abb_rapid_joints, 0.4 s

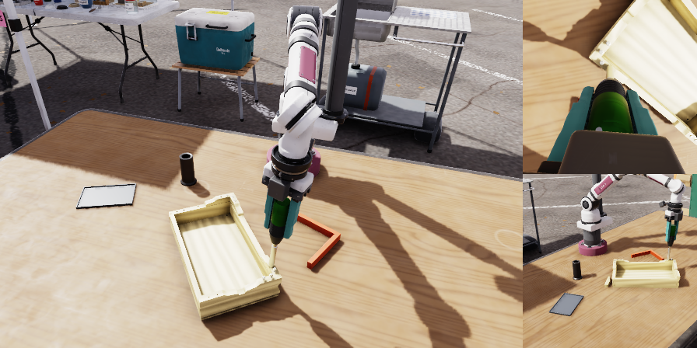R joints -11 43 69 -30 85 4, 481 74 175, -2 -10 -99, -25 -96 10, 33. Camera 1044 201 688, -79 -23 -56, -29 96 2
MoveAbsJ [-11.4,42.6,68.8,-30.1,84.6,3.9], vmax, fine, tool0;
g_MoveTo 33.0;

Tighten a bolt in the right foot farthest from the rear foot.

MoveAbsJ [-17.0,49.5,58.4,-42.1,96.4,5.9], vmax, fine, tool0;
g_MoveTo 0.0;
